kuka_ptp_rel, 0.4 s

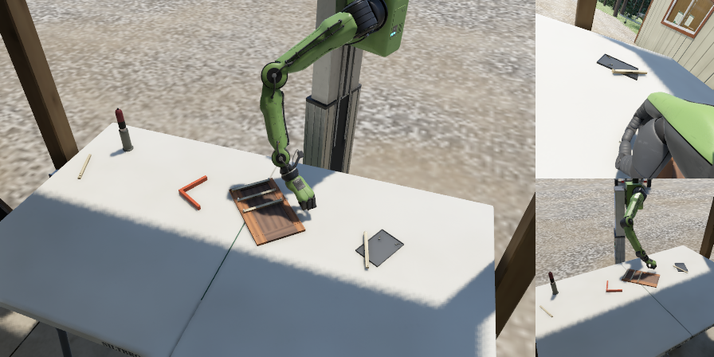R joints -49 50 72 17 66, 155 -494 20, 8 17 -98, 97 -23 4, 0, tips 18 39 106, 19 52 108, 7 44 68, -10 41 61. Torso joints 834. Base. Camera 889 -1472 1197, -53 55 -65, 73 69 -1

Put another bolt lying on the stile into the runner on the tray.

PTP_REL {A1 -4.12, A2 7.98, A3 0.69, A4 11.12, A5 1.31}
